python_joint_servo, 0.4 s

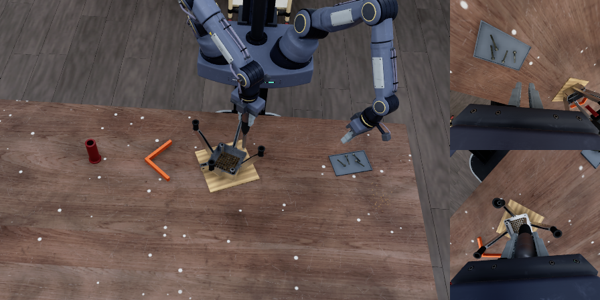R joints -20 40 10 93 -28 61 -100, 459 -25 257, 0 0 -100, 57 82 0, 31. L joints 24 36 -11 96 12 51 -4, 426 351 141, -1 -40 -92, 60 -73 31, 15. Torso joints 574. Base. Camera 1623 -54 1661, -59 -2 -81, -7 100 2
right.servo_j([-0.349, 0.702, 0.183, 1.616, -0.487, 1.065, -1.745])
right.gripper.move(0.031)
left.servo_j([0.424, 0.635, -0.190, 1.675, 0.206, 0.883, -0.068])
left.gripper.move(0.015)
torso.move(0.574)
base.move(0.000, 0.000, 0.000)

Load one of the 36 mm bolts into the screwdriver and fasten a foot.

right.servo_j([-0.338, 0.751, 0.164, 1.647, -0.516, 0.984, -1.724])
right.gripper.move(0.000)
left.servo_j([0.305, 0.724, -0.295, 1.757, -0.028, 0.563, -0.124])
